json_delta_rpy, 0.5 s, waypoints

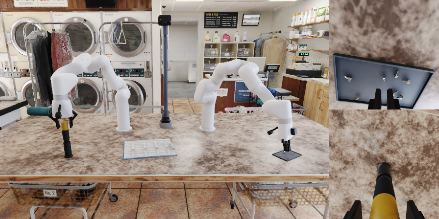R 511 -581 201, 0 0 -100, 19 -98 0, 60. L 496 723 51, 15 14 -98, -66 75 1, 8. Camera 1715 -6 627, -96 0 -27, 0 100 0

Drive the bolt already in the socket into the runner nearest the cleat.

{"right": {"position": {"x": 0.2, "y": 0.0, "z": -14.4}, "rotation": {"roll": 0.0, "pitch": -0.2, "yaw": -0.2}}, "left": {"position": {"x": -0.2, "y": 0.2, "z": 0.1}, "grip": 0.10}}
